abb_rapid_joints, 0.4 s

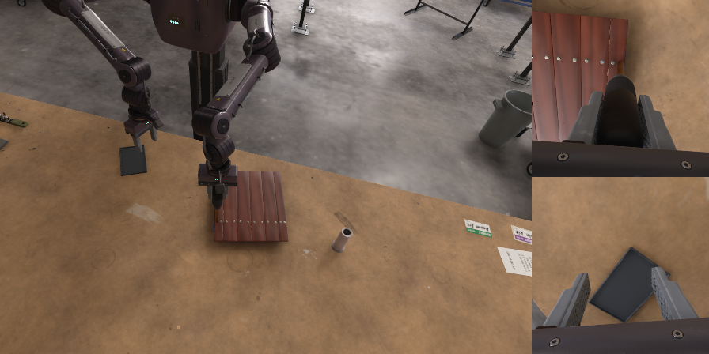R joints 102 12 -122 91 -61 11 -81, 476 -36 158, 0 0 -100, 94 -34 0, 60. L joints 94 21 -116 42 -75 21 128, 646 279 195, 1 0 -100, 27 -96 0, 33. Torso joints 784. Base. Camera 1228 452 1038, -64 -4 -77, -21 97 12
T_ROB_R: MoveAbsJ [101.7,11.7,-121.6,90.9,-60.6,10.6,-81.4], vmax, fine, tool0;
T_ROB_R: g_MoveTo 60.3;
T_ROB_L: MoveAbsJ [94.0,21.4,-116.4,41.7,-75.1,21.1,128.0], vmax, fine, tool0;
T_ROB_L: g_MoveTo 33.4;
Set_torso [784.3];
Set_base [0.0,0.0,0.0];

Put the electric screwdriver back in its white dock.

T_ROB_R: MoveAbsJ [101.8,11.9,-121.5,91.3,-60.6,10.4,-81.1], vmax, fine, tool0;
T_ROB_L: MoveAbsJ [95.8,23.4,-115.1,45.3,-76.7,19.8,128.8], vmax, fine, tool0;
T_ROB_L: g_MoveTo 0.5;
Set_base [0.1,0.2,0.0];
